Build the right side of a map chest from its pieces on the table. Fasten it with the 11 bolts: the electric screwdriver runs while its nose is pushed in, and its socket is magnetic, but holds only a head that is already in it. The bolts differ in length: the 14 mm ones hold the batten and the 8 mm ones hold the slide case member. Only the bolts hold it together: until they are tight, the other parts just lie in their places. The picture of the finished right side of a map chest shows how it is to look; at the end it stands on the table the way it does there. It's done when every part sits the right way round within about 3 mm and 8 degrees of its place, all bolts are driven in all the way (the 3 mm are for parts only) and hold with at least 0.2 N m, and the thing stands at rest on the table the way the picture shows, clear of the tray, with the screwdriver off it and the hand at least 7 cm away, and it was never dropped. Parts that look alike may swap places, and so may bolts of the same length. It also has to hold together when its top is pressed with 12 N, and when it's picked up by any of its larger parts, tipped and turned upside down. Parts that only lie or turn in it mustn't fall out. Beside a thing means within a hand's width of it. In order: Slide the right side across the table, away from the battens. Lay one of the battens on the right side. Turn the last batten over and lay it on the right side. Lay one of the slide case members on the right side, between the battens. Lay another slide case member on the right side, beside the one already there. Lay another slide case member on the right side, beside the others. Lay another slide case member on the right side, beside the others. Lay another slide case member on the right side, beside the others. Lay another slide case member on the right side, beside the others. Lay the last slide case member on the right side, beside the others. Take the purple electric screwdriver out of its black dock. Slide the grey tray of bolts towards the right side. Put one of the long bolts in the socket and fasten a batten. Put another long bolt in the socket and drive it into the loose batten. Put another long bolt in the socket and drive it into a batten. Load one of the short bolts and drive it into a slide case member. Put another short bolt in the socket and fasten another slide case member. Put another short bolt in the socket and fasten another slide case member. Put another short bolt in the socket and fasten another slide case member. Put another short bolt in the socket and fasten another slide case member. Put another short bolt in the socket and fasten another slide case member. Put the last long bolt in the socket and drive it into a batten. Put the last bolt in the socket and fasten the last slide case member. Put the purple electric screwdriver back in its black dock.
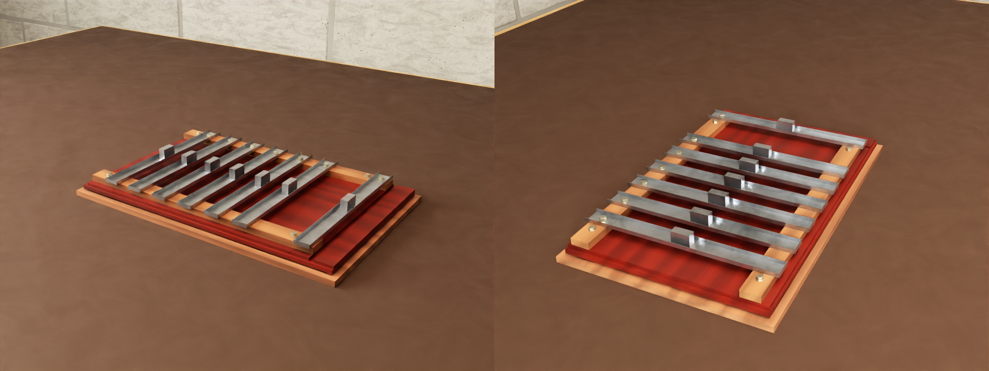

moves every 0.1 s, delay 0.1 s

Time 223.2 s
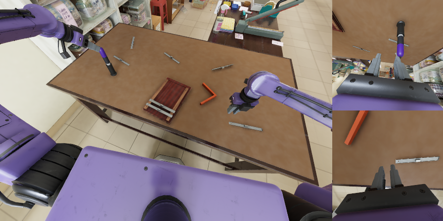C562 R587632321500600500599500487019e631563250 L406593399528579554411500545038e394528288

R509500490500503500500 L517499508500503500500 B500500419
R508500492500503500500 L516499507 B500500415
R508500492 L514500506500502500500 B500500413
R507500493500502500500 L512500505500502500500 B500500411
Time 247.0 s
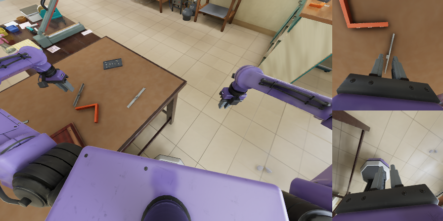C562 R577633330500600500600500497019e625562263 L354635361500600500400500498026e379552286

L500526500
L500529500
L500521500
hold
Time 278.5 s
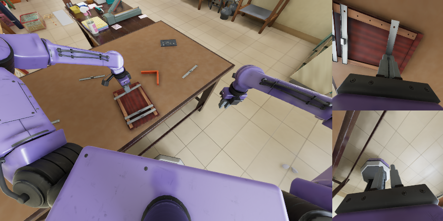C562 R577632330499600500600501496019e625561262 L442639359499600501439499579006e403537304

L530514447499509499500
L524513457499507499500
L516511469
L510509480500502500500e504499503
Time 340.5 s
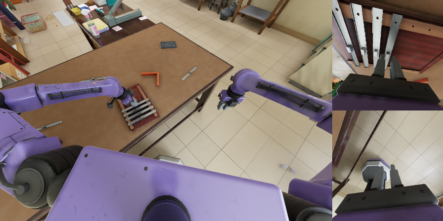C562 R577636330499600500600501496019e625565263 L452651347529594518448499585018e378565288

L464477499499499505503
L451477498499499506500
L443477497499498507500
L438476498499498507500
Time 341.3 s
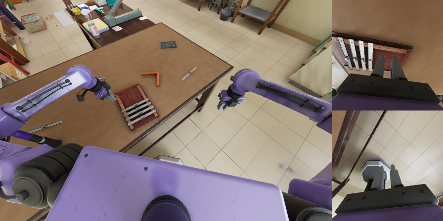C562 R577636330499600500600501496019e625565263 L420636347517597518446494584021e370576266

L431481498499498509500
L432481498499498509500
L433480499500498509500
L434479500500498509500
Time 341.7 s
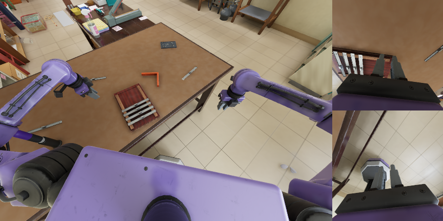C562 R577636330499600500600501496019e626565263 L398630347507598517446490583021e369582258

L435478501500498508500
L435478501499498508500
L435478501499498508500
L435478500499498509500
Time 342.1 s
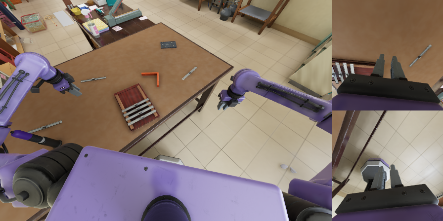C562 R577636330499600500600501496019e625565263 L378623347499598517445485582021e369583256

L434477500500498509500
L433477499500498509500
L432476499500498509500
L431475500500498509500
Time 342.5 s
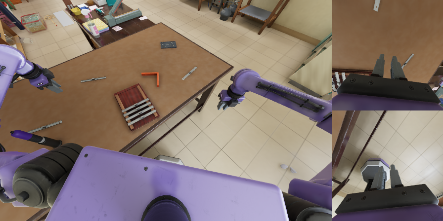C562 R577636330499600500600501496019e625565263 L357616347490598517445481581021e369582257

L432474500500498509500
L433475501500498509500
L435477502500498509500
L435478502500498509500
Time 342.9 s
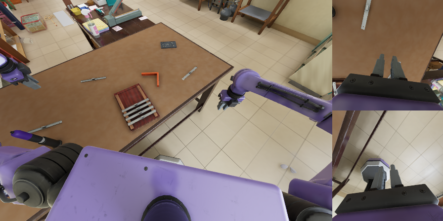C562 R577636330499600500600501496019e625565263 L335608347481597516445476580021e369578261

L436477502500498509500
L441478501500499508500
L449479502500499507500
L461483502500499506500
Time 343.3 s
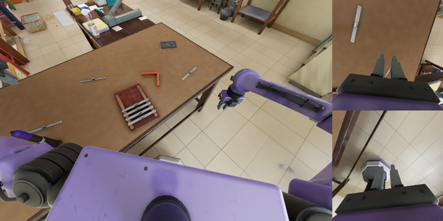C562 R577636330499600500600501496019e626565263 L315601347474595515446472580021e370571268

L472488502501499505500
L484493502
L492496501
hold
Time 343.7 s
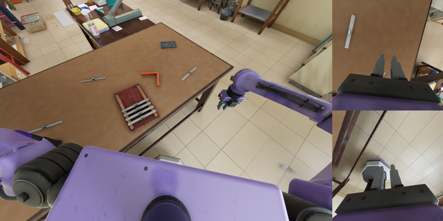C562 R577636330499600500600501496019e625565263 L306598348470594516447470579021e372565275

hold
hold
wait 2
R502500498 L502500504 B500500492
R508500494500502500500 L509500514500502500500 B500500477
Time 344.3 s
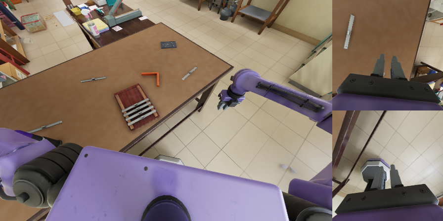C562 R577636330499600500600501496019e625565263 L306597348469594516447469579021e372565275

R518500486500505500500 L522499532499505500500 B500500458
R528501479500508500500 L536498549499507501500 B500500443
R532501475500509501500 L543498555499508501500 B500500433
R529501476500508501500 L541498550500508501500 B500500429
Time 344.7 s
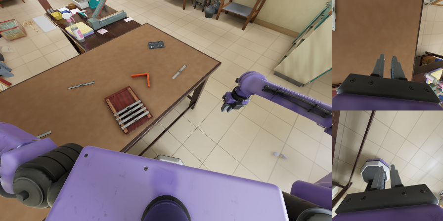C562 R583636325500600501600500491019e627565261 L313598358470594517451470582021e373562276

R520500482 L529499535501506500500 B500500431
R509499490 L514500517 B500500438
R498499500500500499500 L497501497501500500500 B500500450
R488499510499497499500 L481501479500497500500 B500500466
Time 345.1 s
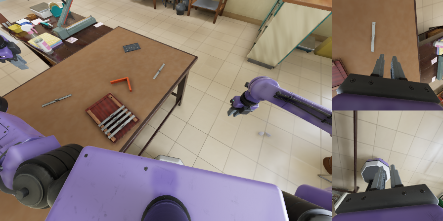C562 R588636320499600501599501485019e630566251 L321597369470594519456469584021e377559285

R478499519499494499500 L468501461500494500500 B500500484
R470499524500492500500e486498535 L459501448500492499500
R469500524500492500500 L460501446500492499500
R475500518501494500500 L470501457500493499500
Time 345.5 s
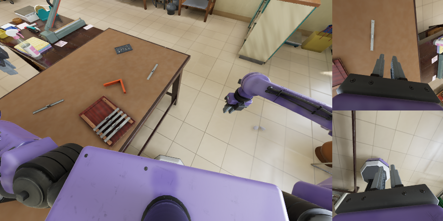C562 R582636325499600500600501492019e629564255 L312597357469594517451469581021e375561281

R485500511500496500500 L483500473
R494500506 L492499486
L498499495500499501500
L499500498
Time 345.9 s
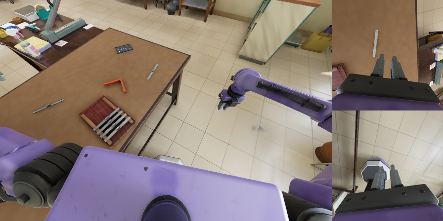C562 R577636329499600500600501496019e625564263 L306597348469594515447469579021e372564275

hold
hold
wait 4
L500501500
L500505499
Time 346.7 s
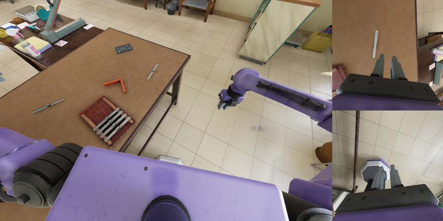C562 R577636330499600500600501496019e625564263 L306597348468594515447469579021e372565275

L500511499
L499521498
L499531497
L498544497
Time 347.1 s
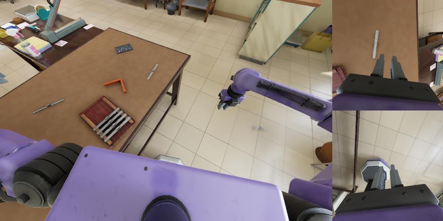C562 R577636330499600500600501496019e625564263 L306601348468594515447469579021e372566274

L498553498
L498560498500499500500
L498562499
L498562498
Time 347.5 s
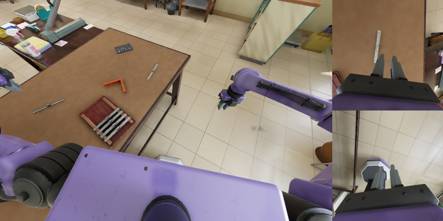C562 R577636330499600500600501496019e625564263 L305618347468594515446469579021e371570271

L498559497
L499553496
L500546496
L500535496
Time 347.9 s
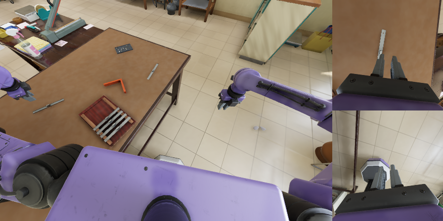C562 R577636330499600500600501496019e625564263 L305637346468594514446469578021e371572272

L499524497
L499514498
hold
hold
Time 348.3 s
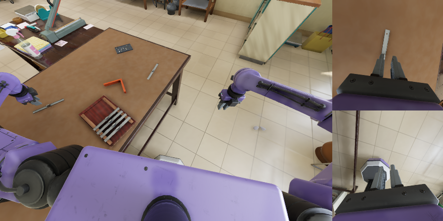C562 R577636330499600500600501496019e625564263 L304645345468594515446469578021e371572273

hold
hold
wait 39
L500500500500500500493
L501503500
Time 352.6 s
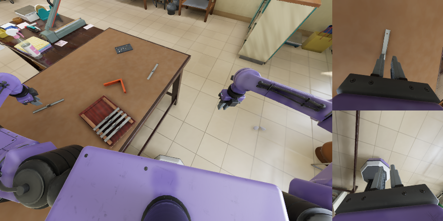C562 R577636330499600500600501496019e625564263 L304645345468594515446469578019e371572274

L502507500
L503514502
L504521504500501500500
L504525506
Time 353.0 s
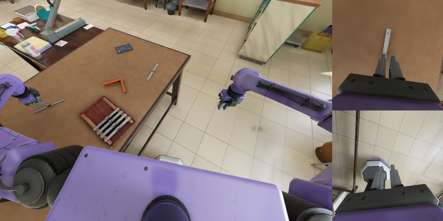C562 R577636330499600500600501496019e625564263 L305648346468594515446469578014e372572275

L504525506
L503522505
L501517503
L499512502
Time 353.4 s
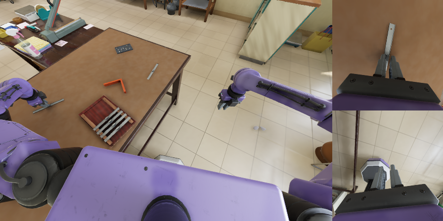C562 R577636330499600500600501496019e625564263 L306656347468594515447469579014e374572280

L498507500
hold
hold
L500500500
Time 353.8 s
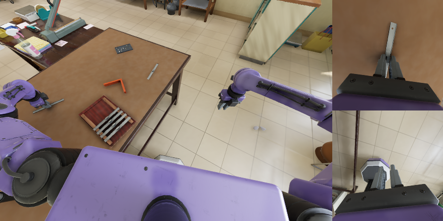C562 R577636330499600500600501496019e625564263 L306658348468594515447469579014e375574284

L500500500500501500485
hold
hold
hold
hold
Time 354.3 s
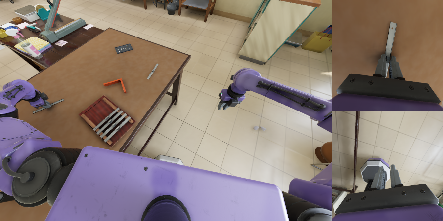C562 R577636330499600500600501496019e625564263 L306658348468594515448469579014e375574284

hold
hold
hold
hold
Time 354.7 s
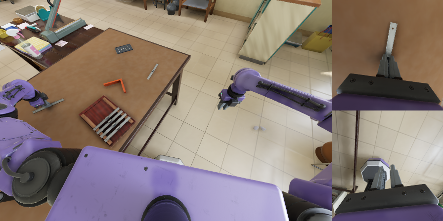C562 R577636330499600500600501496019e625564263 L306658348468594515448469579006e375574284

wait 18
L499500501
L499497501
L500489501
L504480501
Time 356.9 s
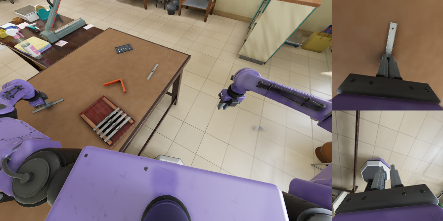C562 R577636330499600500600501496019e625564263 L306657348468594515448469579006e375573283

L515474501
L527472501499501499500
L542475504498502499500
L553480506
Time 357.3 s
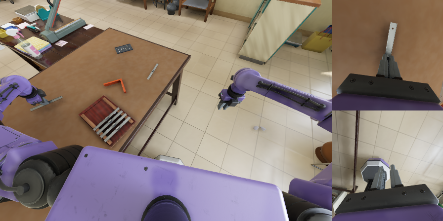C562 R577636330499600500600501496019e625564263 L311650348469594515448470580006e372572276

L561485507497503500500
L565489506497504500500
L567492506496504500500
L569495506496504499500
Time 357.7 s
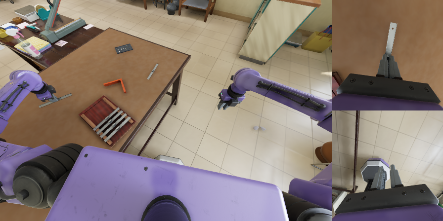C562 R577636330499600500600501496019e625564263 L330645350469594514451472582006e369577265

L569497507496504498500
L570499507496505498500
L571499508496505498500
L572499508496505498500
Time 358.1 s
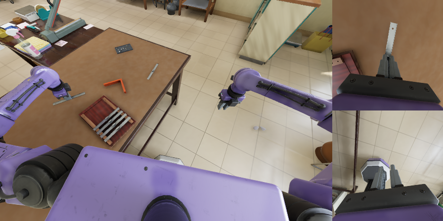C562 R577636330499600500600501496019e625564263 L352644353471595512454475586006e369578264

L571498508496504498500
L569499508496504498500
L570498507496504498500
L572498506496505498500
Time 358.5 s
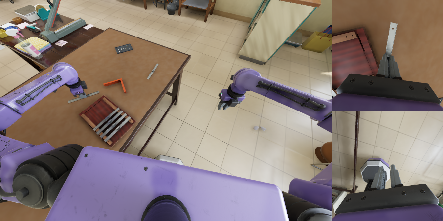C562 R577636330499600500600501496019e625564263 L374643356472596509458479588006e370574270

L574496505496505498500
L573496504496505498500
L572497504496504498500e519479538
L571498504496504498500
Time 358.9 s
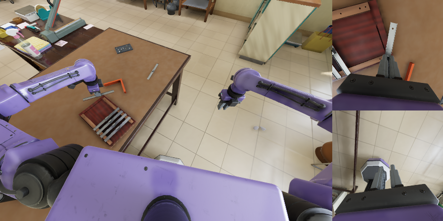C562 R577636330499600500600501496019e625564263 L397642358474596507462483591006e374566281

L572499504497504498500
L573499504497505498500
L574499504497505498500
L574499504497505498500e540486541
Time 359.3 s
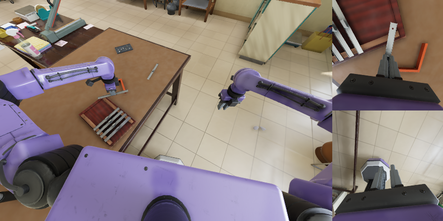C562 R577636330500600500600500496019e625564263 L420642359476597505467487593006e382560294

L573499505497504498500
L572498505497504498500
L572497507497504497500e548493534
L573496508497505497500
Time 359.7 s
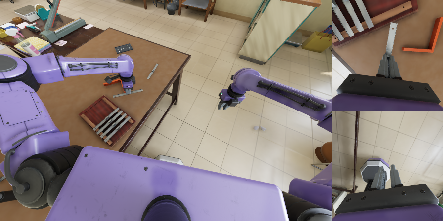C562 R577635330499600500600501496019e625563263 L443641361477597502471491595006e396555307

L574497508497505497500
L574496509497505498500e556501527
L574497509497504498500
L573497508497504498500
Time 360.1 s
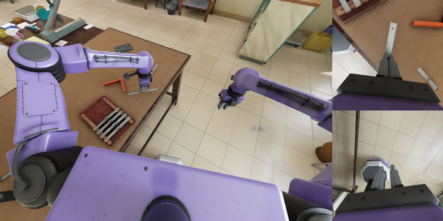C562 R577636330499600500600501496019e625564263 L467640364479598500476495597006e413553317

L567498506498504497500e554509514
L559498505498504497500
L546499504
L532498503499503499500
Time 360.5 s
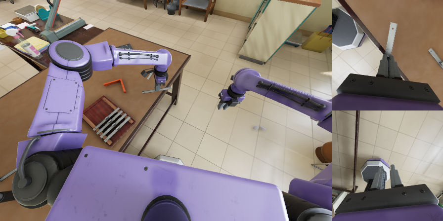C562 R577636330499600500600501496019e625563263 L488639366481598497480499598006e431555322

L519499502
L509499501500501499500
hold
hold
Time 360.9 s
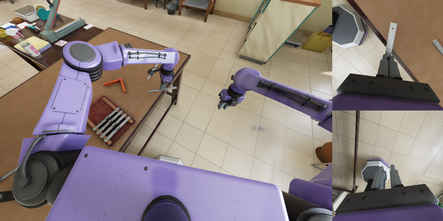C562 R577635330499600500600501496019e625563263 L495638366482598497482499598006e439557323

hold
hold
hold
R499500500 L499500499 B500500503
R496500503500499500500 L495500499500499500500 B500500512
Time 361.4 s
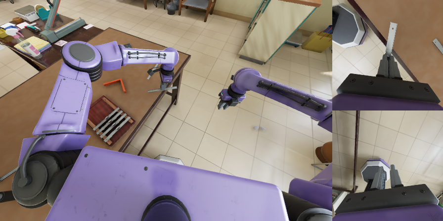C562 R577635330499600500600501496019e625563263 L495638366483598497481499598006e439557323

R489500507500497500500 L486500499500497500500 B500500525
R481499513500495500500 L475500500500495500500e479498499 B500500539
R474499517500494500500 L466500499500494500500 B500500550
R471499518500493500500 L463501498499493500500 B500500560
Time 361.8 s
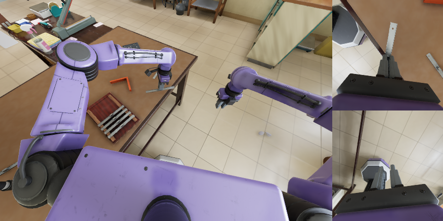C562 R573636332499600500600501500019e624563263 L490639366482598497478499598006e437556324

R472500517500493500500 L465500496499493500500 B500500568
R476500514500494500500 L469500496500494500500 B500500575
R479499512501495500500e486503517 L474499496500495500500 B500500580
R483499509501496500500 L479500496500496500500 B500500582
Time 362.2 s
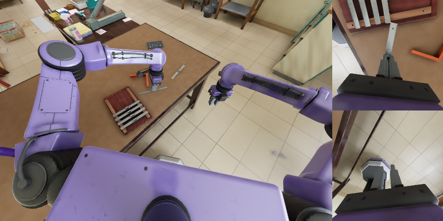C562 R565636337499600499600501507019e619563270 L479639365483598495471499596006e430555323

R487499506501497500500 L485500497 B500500582
B500500580
R499500500 L499499499 B500500576
R504500498500501500500 L505499500 B500500570
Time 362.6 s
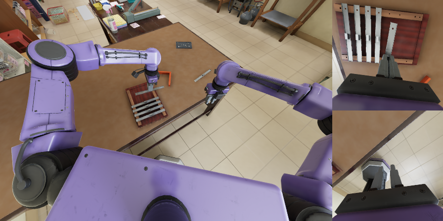C562 R561635339499600500599501510019e617563274 L475638364483598495468500595006e425554322

R510500495500502500500 L511499501500502501500 B500500562
R514500492500503500500 L517500502500503500500 B500500552
R519500489500505500500 L524500503500505500500 B500500541
R523500486500506500500 L529499503500506500500e522506506 B500500529
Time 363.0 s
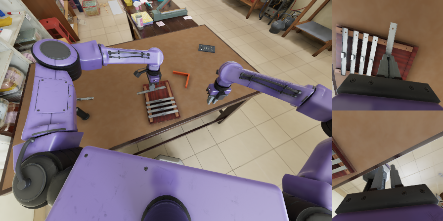C562 R564635338499600500600501508019e618562274 L478638365483598495470500595006e426554321

R527500484500507500500 L534499503501507500500 B500500516
R529500482500507500500 L536499503501507500500
R527500482500507500500 L535500502501507500500
R522500485 L528500501
